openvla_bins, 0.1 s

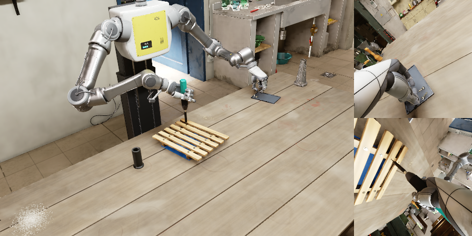R 83 -86 1485, 88 38 -29, 33 -3 94, 0, tips 25 83 119, 25 78 90, 5 49 77, -12 46 76. L 488 -160 1882, 8 86 50, -71 -30 63, 0, tips 18 -40 122, 19 -62 124, 7 -47 80, -11 -44 72. Base. Camera 876, -7 -86 -50

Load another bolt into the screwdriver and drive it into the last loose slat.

128 129 129 128 128 128 0 128 128 128 128 128 128 128 128 128 128 128 128 128 128 128 128 128 128 0 128 128 128 128 128 128 128 128 128 128 128 128 128 128 128
